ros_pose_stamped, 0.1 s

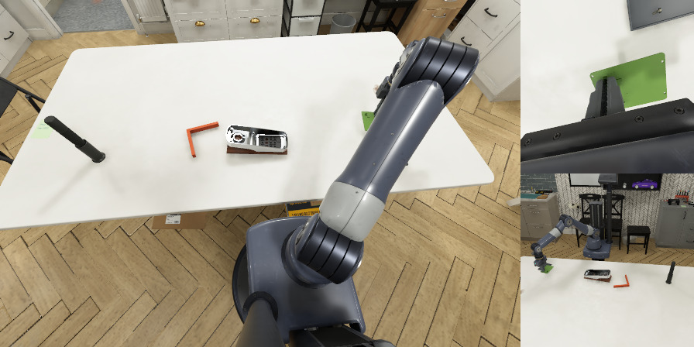R 537 -361 81, -2 1 -100, -98 21 2, 5. Base. Camera 5 146 676, 46 -4 -88, -10 -100 0
pose: {position: {x: 0.5374, y: -0.3612, z: 0.0806}, orientation: {x: 0.629, y: -0.778, z: -0.010, w: 0.005}}
gripper: {position: 0.0047}
base: {forward: 0.0000, left: 0.0000, turn_left: 0.000}

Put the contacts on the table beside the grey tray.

pose: {position: {x: 0.5334, y: -0.4114, z: 0.0737}, orientation: {x: 0.618, y: -0.786, z: -0.010, w: 0.012}}
gripper: {position: 0.0044}
base: {forward: 0.0001, left: 0.0000, turn_left: 0.000}
